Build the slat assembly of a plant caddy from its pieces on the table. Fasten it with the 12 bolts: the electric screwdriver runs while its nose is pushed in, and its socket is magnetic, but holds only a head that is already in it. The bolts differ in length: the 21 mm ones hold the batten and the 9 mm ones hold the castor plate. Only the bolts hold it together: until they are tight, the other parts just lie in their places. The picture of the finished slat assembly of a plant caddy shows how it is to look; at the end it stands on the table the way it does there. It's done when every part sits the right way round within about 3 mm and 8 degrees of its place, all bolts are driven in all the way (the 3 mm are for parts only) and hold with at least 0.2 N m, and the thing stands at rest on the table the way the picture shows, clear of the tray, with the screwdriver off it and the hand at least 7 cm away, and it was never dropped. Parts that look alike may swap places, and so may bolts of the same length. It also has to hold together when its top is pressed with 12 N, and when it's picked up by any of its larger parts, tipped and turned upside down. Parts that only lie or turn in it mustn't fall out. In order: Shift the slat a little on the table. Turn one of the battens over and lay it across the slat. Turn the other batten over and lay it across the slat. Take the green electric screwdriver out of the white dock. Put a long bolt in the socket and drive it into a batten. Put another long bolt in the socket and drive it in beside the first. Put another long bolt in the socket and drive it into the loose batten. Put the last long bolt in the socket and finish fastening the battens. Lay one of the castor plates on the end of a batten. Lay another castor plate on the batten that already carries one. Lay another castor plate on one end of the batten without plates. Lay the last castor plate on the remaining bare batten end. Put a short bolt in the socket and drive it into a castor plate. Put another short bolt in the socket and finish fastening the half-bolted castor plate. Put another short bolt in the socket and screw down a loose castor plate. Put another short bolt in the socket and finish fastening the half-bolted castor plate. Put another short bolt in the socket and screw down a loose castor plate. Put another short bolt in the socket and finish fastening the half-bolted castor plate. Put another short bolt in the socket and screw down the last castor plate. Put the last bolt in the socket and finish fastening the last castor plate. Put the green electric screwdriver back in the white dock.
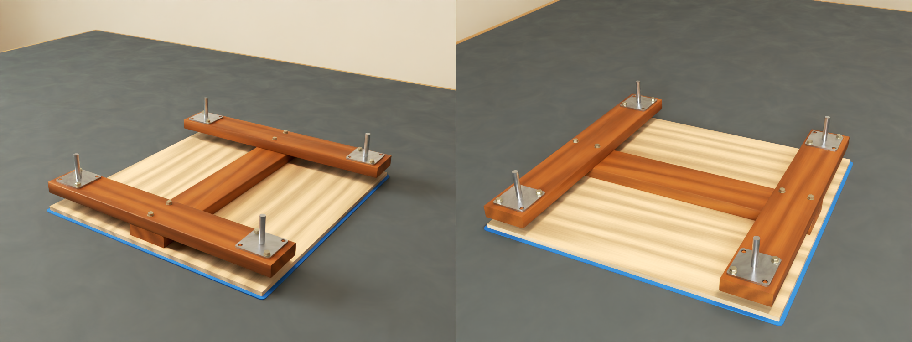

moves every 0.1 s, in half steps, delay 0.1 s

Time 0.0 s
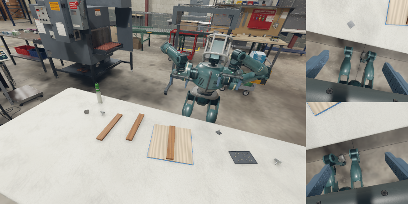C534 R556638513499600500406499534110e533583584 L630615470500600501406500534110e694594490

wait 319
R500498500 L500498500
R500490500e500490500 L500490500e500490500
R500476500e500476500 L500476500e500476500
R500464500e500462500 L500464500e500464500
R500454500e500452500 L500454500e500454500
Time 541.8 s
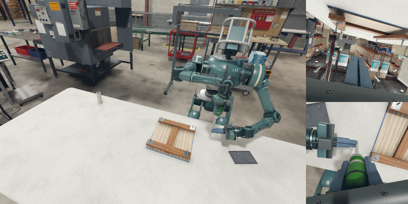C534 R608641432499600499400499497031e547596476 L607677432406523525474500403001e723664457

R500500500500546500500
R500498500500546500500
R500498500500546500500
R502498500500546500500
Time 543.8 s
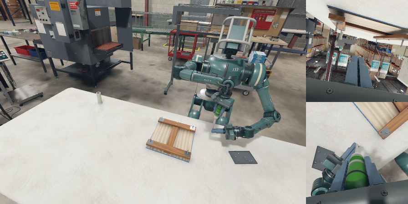C534 R608642432498600500432499573031e547593476 L607677432406523525474500403001e723663458

R500498502500454500500
R500498500500454500500
R500498500502454500500
R500498500502454500500
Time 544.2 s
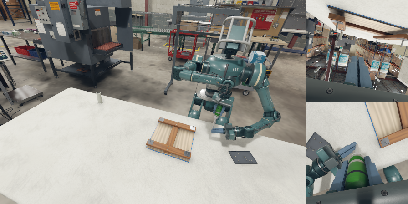C534 R608642432498600500410499545031e547594476 L607677432406523525474500403002e723663458

R500500500500454500500e500498502
R500500502500454500500
R500498500500454500500
R498498500500454500500
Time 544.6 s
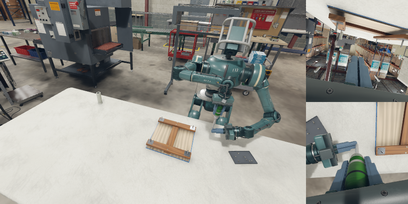C534 R608642432499600499401499510031e547595476 L607677432406523525474500403002e723664457

R498500500500454500500
R500502500500462500500
R500500500500480502500
hold
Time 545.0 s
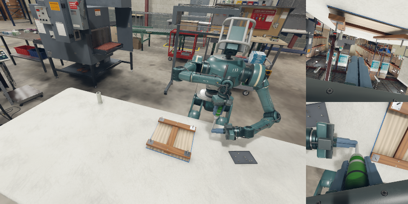C534 R608642432499600499401499483031e547596476 L607677432406523525474500403002e723664457

R500500500500500500500
hold
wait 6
L500500500500500500515
L500500500500500500507
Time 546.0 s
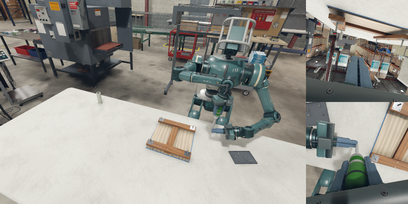C534 R608642432499600499401499483031e547596476 L607677432406523525474500403003e723664457

hold
hold
R500498502 L502500500
R491492509 L516496495
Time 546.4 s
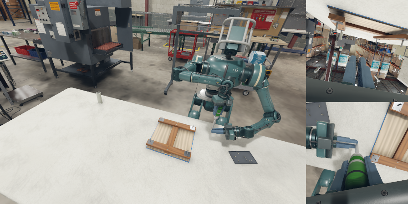C534 R608642432499600499401499484031e547596476 L608677432406523525474500403007e723664457

R482488519 L535492489
R467498537 L541494485486506499500
R449514554e442504545 L539498485466514495500e523474486
R438522565 L531502485453520492500
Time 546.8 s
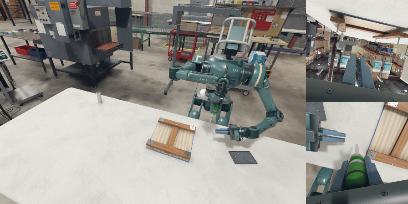C534 R600643440499600498401499483031e538596482 L616676429408528527469489406007e729660456

R438524569 L527504484447522491500
R447532558 L527506484445522491500
R460538543 L528506482445522491500
R478546526 L526506482447524491500
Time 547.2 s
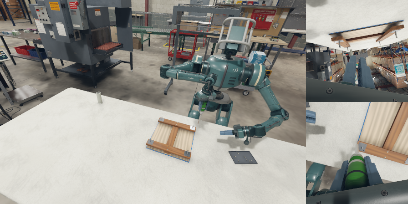C534 R589650453499600499401499484031e526601495 L622677425415545526453455425007e731655453

R491548511 L528506482447526491500
R498540502 L528508482449530490500
R500526498 L528508482453534488500
R500520500 L530508482455536488500
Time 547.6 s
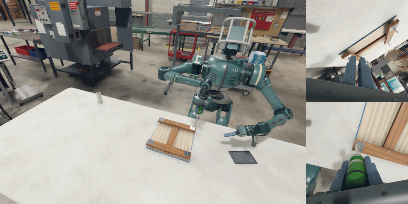C534 R588659454499600499401499483031e525606496 L629679421426563523433434465007e732651449

R500518500 L530508482455538488500
R500510500 L528510482455538488500
L528510482455538488500
L530510482457540488500
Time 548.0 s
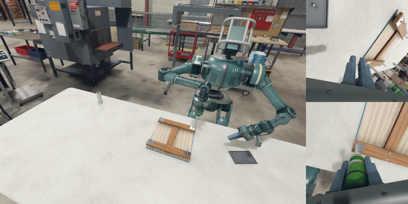C534 R588662454499600499401499483031e525607496 L635682417437575520424435505007e732647446

L530510482463544487500
L530510482467546485500
L528512482467548485500
L530512482467550485500
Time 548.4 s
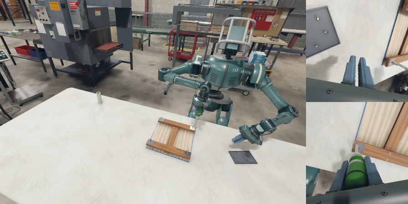C534 R588662454499600499401499484031e525607496 L641684413452586517428450548007e731643443

L530512482469550485500
L530514480469548485500
L530514480471550483500
L530514480475552482500e491480485
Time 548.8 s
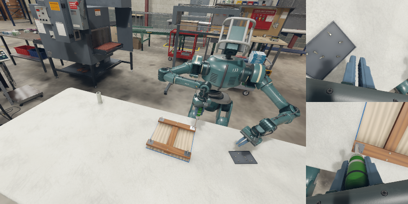C534 R588661454499600499401499484031e525607496 L649687408470595511452476584007e730640441

L530514480481554482500
L530514482486554481500
L530516482486554479500
L528516482484554481500
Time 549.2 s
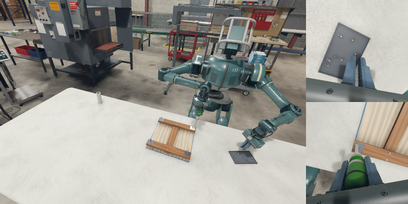C534 R588662454499600499401499484031e525607496 L655690404487599508484490598007e727637438

L528516482484554481500
L521516486489542485500
L513516491493526489500
L508520495497512494500
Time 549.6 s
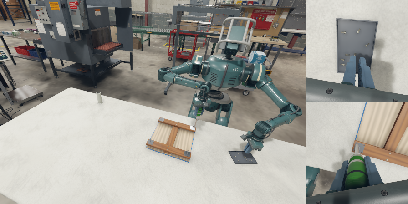C534 R588662454499600499401499484031e525607496 L659694401500600501515499599007e725636436

L504522498
L502516498
L500506500
hold
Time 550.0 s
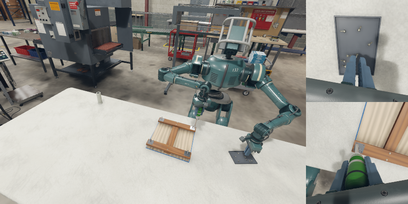C534 R588662454499600499401499484031e525607496 L660697401501600501517499599007e725637437

hold
hold
hold
hold
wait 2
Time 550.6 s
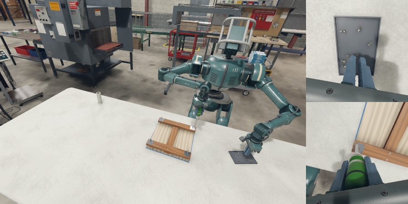C534 R588662454499600499401499484031e525607496 L660697401501600501517499599007e725637437

hold
hold
hold
hold
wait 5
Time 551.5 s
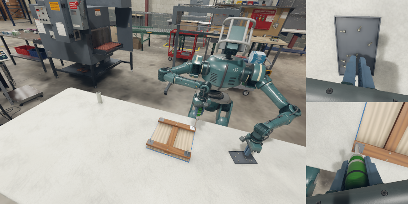C534 R588662454499600499401499484031e525607496 L660697401501600501517499599007e725637437

hold
hold
hold
hold
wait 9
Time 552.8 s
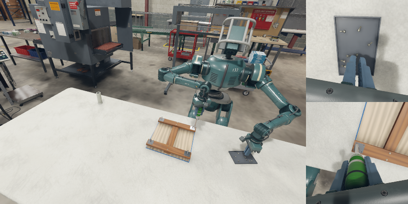C534 R588662454499600499401499484031e525607496 L660697401501600501517499599007e725637437

hold
hold
hold
hold
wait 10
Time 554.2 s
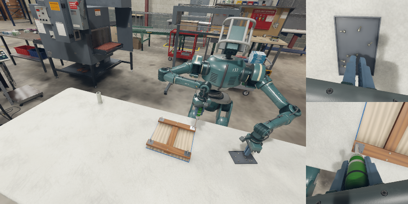C534 R588662454499600499401499484031e525607496 L660697401501600501517499599007e725637437

hold
hold
hold
hold
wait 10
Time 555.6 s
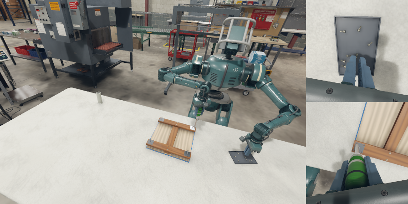C534 R588662454499600499401499484031e525607496 L660697401501600501517499599007e725637437

hold
hold
hold
hold
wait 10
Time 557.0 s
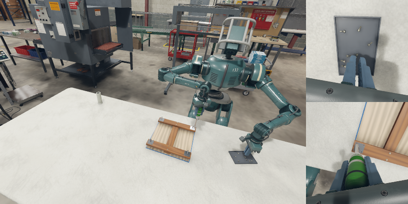C534 R588662454499600499401499484031e525607496 L660697401501600501517499599007e725637437

hold
hold
hold
hold
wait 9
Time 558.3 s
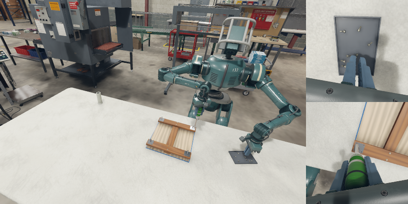C534 R588662454499600499401499484031e525607496 L660697401501600501517499599007e725637437

hold
hold
hold
hold
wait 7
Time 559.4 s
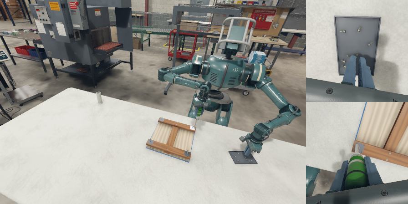C534 R588662454499600499401499484031e525607496 L660697401501600501517499599007e725637437

hold
hold
hold
hold
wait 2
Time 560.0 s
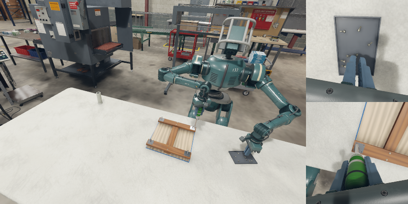C534 R588662454499600499401499484031e525607496 L660697401501600501517499599007e725637437

hold
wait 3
R500502500 L504506498500502500500
R502506498 L510518499500504500500
R502510498 L516528499500506500500
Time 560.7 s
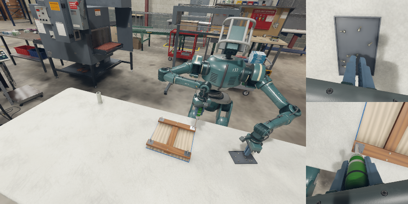C534 R588662454499600499401499484031e525607496 L660698401500600501518499598007e726637437

R500508500 L516528499
R500506500 L510524501500504500500
L506518501
L502514500
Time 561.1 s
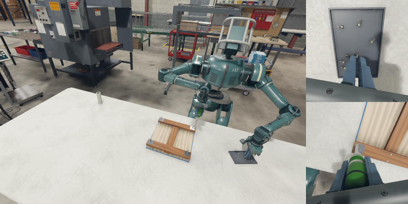C534 R588664454499600499401499484031e525608496 L663704401501600501521499598007e727639438

L500512500
L500510500
hold
hold
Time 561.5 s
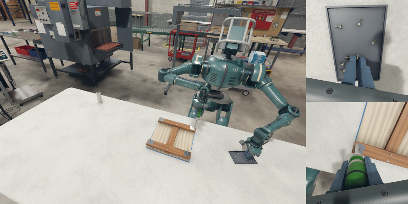C534 R588664454499600499401499484031e525608496 L663706401500600501521499598007e727639439

hold
hold
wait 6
R500500500 L500502500500500502493
R500504500
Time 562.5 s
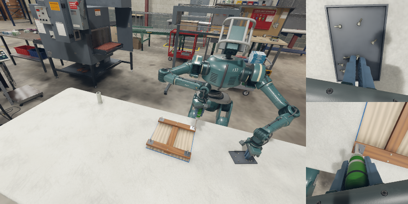C534 R588664454499600499401499484031e525608496 L663706400500600501521499598004e727640439

R500506500 L500502500500500500500
hold
hold
hold
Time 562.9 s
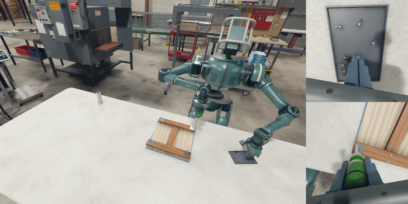C534 R588665454499600499401499484031e525608496 L663706401500600501521499598002e727640439

hold
hold
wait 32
R500504500 L500490502
R500508500 L498468504
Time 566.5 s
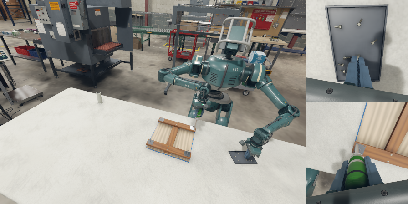C534 R588665454499600499401499484031e525608496 L663706401500600501521499598002e727639439

R500510500 L481450510503500512500
R500510500 L456442526509502535500
R500510500 L435442537514502551500
L426446542515502557500e529502518
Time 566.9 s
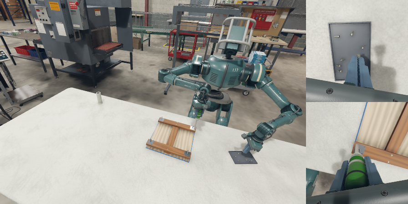C534 R588665454499600499401499483031e525609496 L652692407472596508522498597002e732638440

L422452546517502560500
R500510500 L422456546517504560500
L424460546515504561500
L424464544515502561500
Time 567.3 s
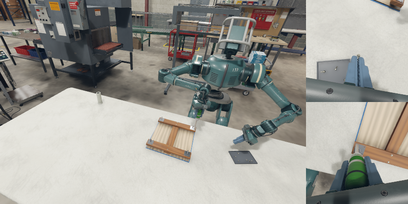C534 R588666454499600499401499483031e525609496 L637683416438576519526497597002e736642446

L426468544515502561500
L428474544515502561500
R500508502 L434478541513500557500
L445484533512498547500
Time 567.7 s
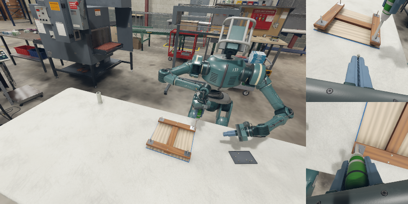C534 R588666454499600499401499483031e525609496 L621677426411538526527499596002e733655454

L464490521507500533500
R500508500 L485496509503500514500
R500510500
L500500500500500500500
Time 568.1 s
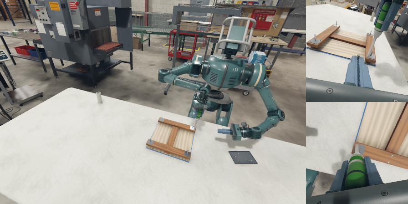C534 R588666454499600499401499483031e525609496 L617675429406524526527500596002e730661458

hold
hold
hold
hold
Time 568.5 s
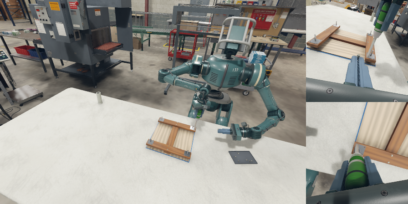C534 R588666454499600499401499483031e525609496 L617675429406523527527500596002e730661458

hold
R500508500
hold
R500508500
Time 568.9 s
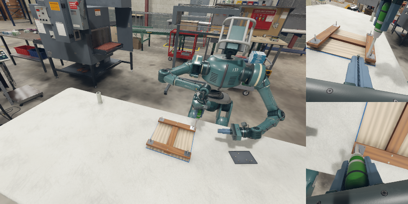C534 R588666454499600499401499483031e525609496 L617675429406523527527500596002e730661458

hold
R500508500
hold
hold
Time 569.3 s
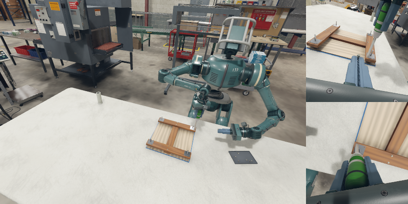C534 R588666454499600499401499483031e525609496 L617675429406523527527500596002e730661458

R500508500500500500500
hold
hold
hold
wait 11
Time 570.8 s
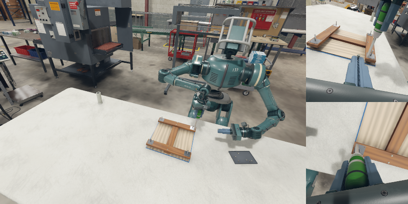C534 R588666454499600499401499483031e525609496 L617675429406523527527500596002e730661458

hold
R500502502
R500494502
R500494502
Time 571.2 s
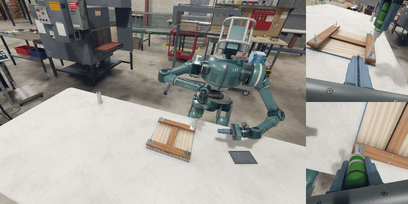C534 R588665454499600498401499483031e525609496 L617676429406523527527500596002e730661458

hold
R500502502
R500504502
R500508500
R500512500
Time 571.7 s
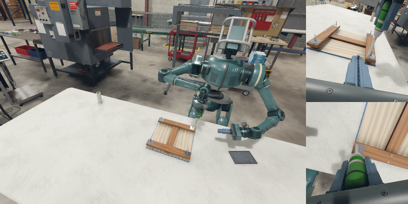C534 R588666454499600498401499483031e525609496 L617675429406523527527500596002e730661458

hold
hold
hold
hold
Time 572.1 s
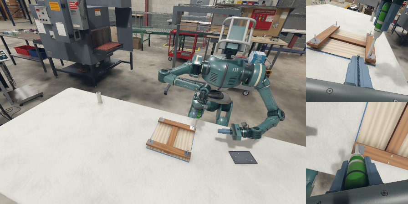C534 R588666454499600498401498483031e525609496 L617675429406524527527500596002e730661458

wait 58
R500506502 L498500500
R500490502e500488500 L488502503e495500492
R500470502 L475506506
R504442494 L471508508
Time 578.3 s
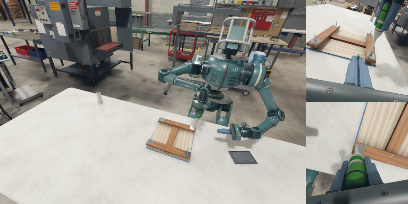C534 R588665454499600498401499483031e525607496 L615676429407524527527500596002e728661457

R513420485 L473506508
R526422472 L479506506
R536430457 L486506505
R542434449 L488504505
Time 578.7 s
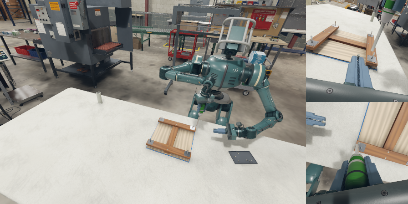C534 R592649449499600499401499483031e531600490 L610677431407524527527500596002e724663456

R545438448e552460454 L488502503
R549452446 L492502501
R553470444
R544488452
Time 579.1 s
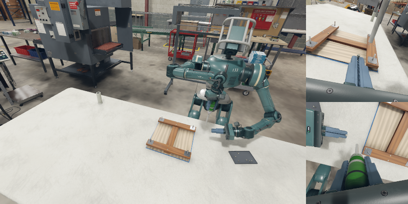C534 R602637438499600499401499483031e543593479 L607678431407524527527500596002e723663456

R529500464
R514510481
R505516492
R502512498
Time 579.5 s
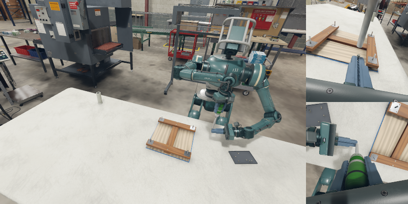C534 R608638431499600499401499483031e548594476 L607678431406524527527499596002e723663456

hold
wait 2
R498498500
hold
hold
